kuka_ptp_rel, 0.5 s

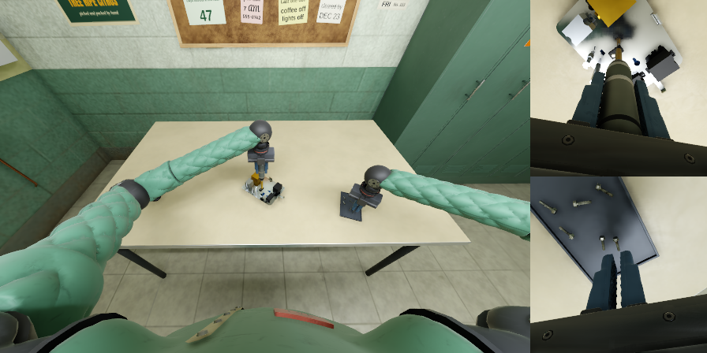R joints 42 73 -68 120 66 -76 -97, 567 -419 47, -1 1 -100, -58 -81 0, 6. L joints 55 26 -64 105 61 -104 68, 711 7 149, 1 0 -100, 0 -100 0, 30. Torso joints 736. Base. Head -1 47. Camera 141 -5 734, 67 -1 -74, -1 -100 0

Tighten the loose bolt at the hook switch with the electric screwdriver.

R: GRIP(8.2)
L: PTP_REL {A1 -0.08, A2 0.01, A3 -0.03, A4 -0.02, A5 -0.07, A6 0.08, A7 -0.03}
L: GRIP(0.2)
